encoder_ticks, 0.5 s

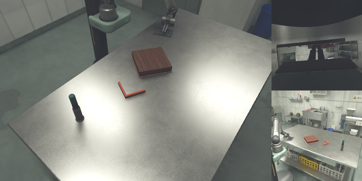R joints -46 55 -5 94 -52 79 -29, 502 175 24, 25 -88 -41, 96 27 1, 6. Torso joints 429. Base. Camera 1252 -1091 933, -42 51 -75, 77 64 0
1522,2678,1987,3120,1454,2947,1720,6,429,0,0,2048

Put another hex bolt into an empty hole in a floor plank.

1721,2479,2015,3277,1479,2660,1629,4,430,0,0,2048
